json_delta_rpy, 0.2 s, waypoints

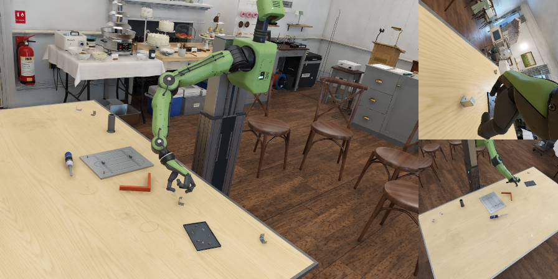R 300 -581 821, 45 -31 -84, 73 67 14, 25, tips 17 19 107, 17 74 108, 6 44 74, -10 41 66. Base. Camera 1305 -1417 1657, -67 63 -40, 63 76 15

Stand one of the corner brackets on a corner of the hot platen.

{"arm": {"position": {"x": 1.4, "y": -1.9, "z": -2.3}, "rotation": {"roll": 0.1, "pitch": 0.7, "yaw": -0.2}, "thumb": {"thumb_x": -0.1, "thumb_y": -0.2, "thumb_z": 0.1}, "index": {"index_x": 0.4, "index_y": -0.3, "index_z": -0.1}, "middle": {"middle_x": 0.0, "middle_y": 0.0, "middle_z": 0.1}, "ring": {"ring_x": -0.1, "ring_y": 0.5, "ring_z": -0.3}}}
